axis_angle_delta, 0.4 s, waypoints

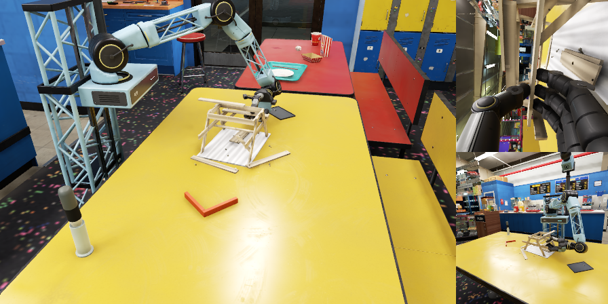R 634 121 109, -25 -96 -8, 0 8 -100, 2, tips 0 -14 176, 30 12 178, 0 11 178, -30 10 178. Base. Camera 730 -1325 729, -13 86 -49, 99 14 -1

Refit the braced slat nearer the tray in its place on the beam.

position: 0.0 -0.2 -0.3; rotation: 0.96 0.29 -0.02 0.2; gripper: 0.0; thumb: 0.0 0.5 -0.2; index: 0.0 -0.2 0.0; middle: 0.0 -0.2 -0.1; ring: 0.0 -0.1 -0.1
base: 0.0 0.0 0.0
